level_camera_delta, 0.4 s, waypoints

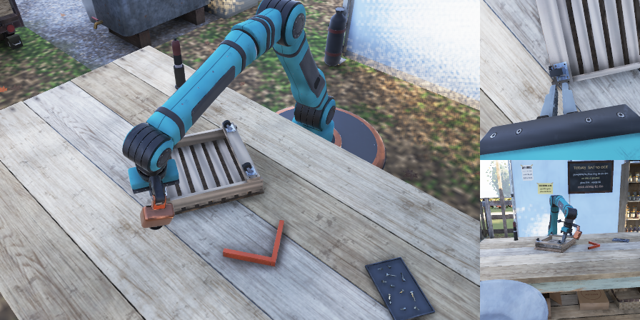R -223 794 733, -9 96 28, 95 0 30, 10. Base. Camera 889, -1 68 73, 100 1 0

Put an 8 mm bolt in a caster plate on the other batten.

R650496448476466466500 B500500500
